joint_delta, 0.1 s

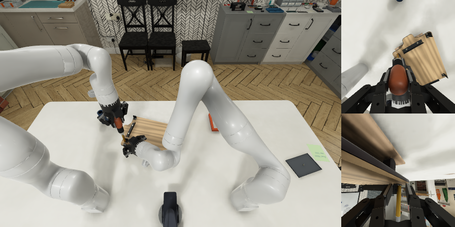R joints 48 54 -41 123 -42 -65 -142, 307 210 863, 53 63 -57, -77 64 -1, 33. L joints 10 1 -10 114 2 65 -66, 331 234 1022, -1 2 -100, 70 -71 -2, 34. Camera -84 -1 1581, 63 -1 -77, -1 -100 0

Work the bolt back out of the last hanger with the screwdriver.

R494503498498497514500499 L495492504498489501513466
